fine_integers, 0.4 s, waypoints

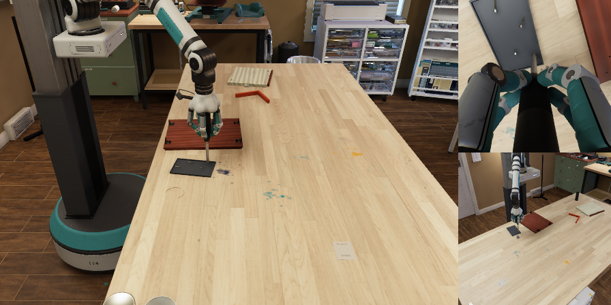R 577 -419 896, 0 2 -100, 98 22 1, 26, tips 0 -19 146, 18 -6 145, 12 17 146, -13 19 146, -20 -7 146. Base. Camera 683 -1569 1505, -2 86 -52, 100 2 0
57734,-41880,89593,-19602,-24467,-240,2622,0,-1921,14598,1817,-594,14533,1238,1719,14642,-1349,1855,14595,-2045,-653,14607,0,0,0

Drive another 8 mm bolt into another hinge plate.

58666,-40956,89504,-19374,-24671,-280,1135,-100,684,12897,-1470,463,11920,-1348,-1279,11647,1051,-1145,11796,1459,551,12005,11,-12,0
